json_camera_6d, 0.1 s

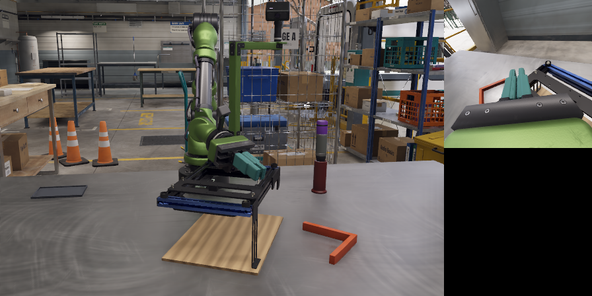R 75 51 903, 56 45 -69, -81 13 -57, 6. Camera 431, 0 -97 -22
{"arm": {"position": [0.075, 0.051, 0.903], "rotation": [0.167, -0.881, -0.442, -0.812, 0.131, -0.569], "gripper": 0.006}}

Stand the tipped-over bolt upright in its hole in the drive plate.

{"arm": {"position": [0.076, 0.052, 0.904], "rotation": [0.167, -0.881, -0.443, -0.812, 0.132, -0.569], "gripper": 0.000}}
